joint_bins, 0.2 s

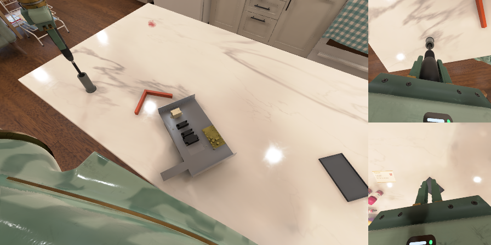R joints 28 74 -13 125 132 -133 79, 359 -391 244, 0 0 -100, -15 99 0, 10. L joints 94 77 -88 53 124 -109 -20, 414 684 239, -1 1 -100, -52 -85 0, 34. Torso joints 336. Base. Head 28 58. Camera 128 33 598, 47 25 -85, 47 -88 0

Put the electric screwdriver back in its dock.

128 128 128 128 128 128 128 24 124 128 128 128 127 134 125 57 128 128 128 128 128 128
